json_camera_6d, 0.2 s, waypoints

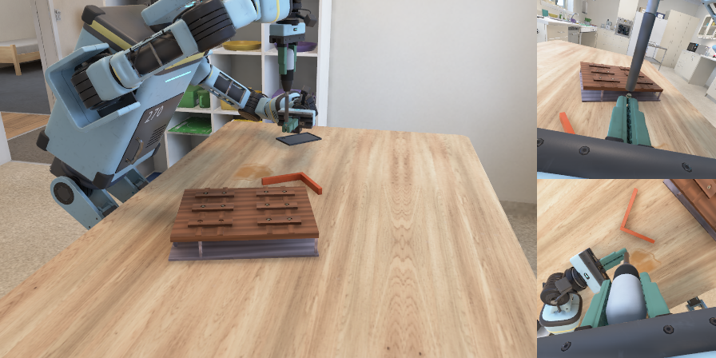R 53 -310 1292, 0 93 38, -57 31 -76, 36. L 55 -151 1367, -34 42 -84, -94 -13 31, 2. Base. Camera 1286, -1 -93 -38
{"right": {"position": [0.053, -0.310, 1.292], "rotation": [0.824, 0.210, -0.526, -0.566, 0.312, -0.763], "gripper": 0.036}, "left": {"position": [0.055, -0.151, 1.367], "rotation": [-0.026, -0.898, -0.439, -0.941, -0.126, 0.314], "gripper": 0.002}, "base": [0.000, 0.000, 0.000]}

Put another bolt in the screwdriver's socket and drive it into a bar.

{"right": {"position": [0.052, -0.305, 1.294], "rotation": [0.824, 0.211, -0.526, -0.566, 0.311, -0.763], "gripper": 0.001}, "left": {"position": [0.055, -0.151, 1.367], "rotation": [-0.026, -0.898, -0.439, -0.941, -0.126, 0.314], "gripper": 0.005}, "base": [0.000, 0.000, 0.000]}
